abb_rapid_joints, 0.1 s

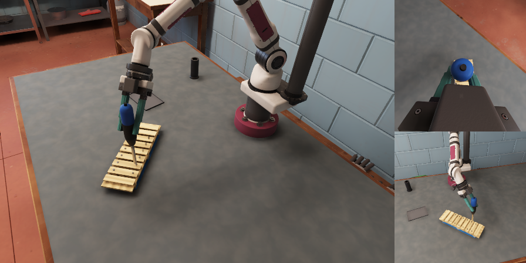R joints 11 29 98 34 45 -96, 514 9 196, 44 37 -82, 64 -77 0, 34. Camera 667 580 685, -42 -63 -66, -85 53 4
MoveAbsJ [11.3,29.1,97.5,33.7,45.5,-95.5], vmax, fine, tool0;
g_MoveTo 34.4;

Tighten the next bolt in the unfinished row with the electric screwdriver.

MoveAbsJ [11.4,28.9,97.5,33.3,45.8,-95.4], vmax, fine, tool0;
g_MoveTo 0.0;
